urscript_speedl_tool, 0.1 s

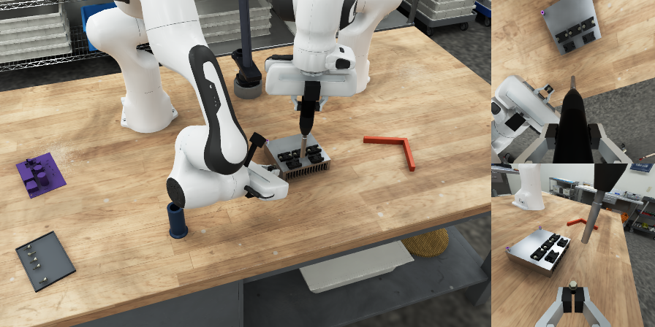R 66 788 827, 76 31 57, 63 -16 -76, 3. L 145 617 868, 0 100 -5, 100 0 -4, 34. Camera 917, 0 68 74, 100 0 0

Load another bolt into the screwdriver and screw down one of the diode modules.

speedl(in_tool([-0.012, 0.038, 0.162, -0.03, 0.49, 0.38]), a=5) # right
rq_move(240) # right
speedl(in_tool([0.000, -0.001, 0.000, 0.00, 0.00, 0.00]), a=5) # left
rq_move(255) # left
